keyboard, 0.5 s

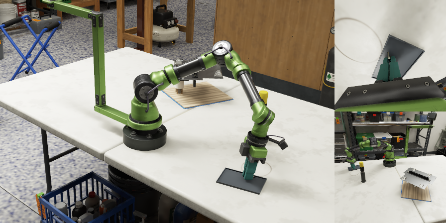R 296 838 1288, -12 99 -2, 16 0 -99, 7. Camera 1618, 1 43 90, 100 -3 0

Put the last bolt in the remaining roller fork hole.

> a6 r61 w38 k1 q18 j2 x7
